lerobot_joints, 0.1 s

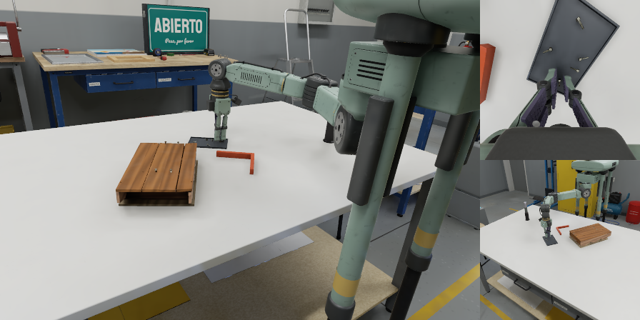R joints 37 89 -84 70 87 -96 -49, 855 -23 34, 0 0 -100, 99 -14 0, 11. Torso joints 594. Base. Camera -174 598 460, 75 -53 -40, -56 -83 5
{"j1.pos": 36.7, "j2.pos": 88.7, "j3.pos": -83.8, "j4.pos": 69.8, "j5.pos": 86.7, "j6.pos": -95.6, "j7.pos": -49.4, "grip.pos": 9, "t1.pos": 594.0, "forward.pos": 0.0, "left.pos": 0.0, "turn_left.pos": 0.0}

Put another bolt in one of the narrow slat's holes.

{"j1.pos": 36.9, "j2.pos": 89.2, "j3.pos": -84.5, "j4.pos": 70.2, "j5.pos": 87.2, "j6.pos": -94.9, "j7.pos": -49.0, "grip.pos": 9, "t1.pos": 591.4, "forward.pos": 0.0, "left.pos": 0.2, "turn_left.pos": 0.0}
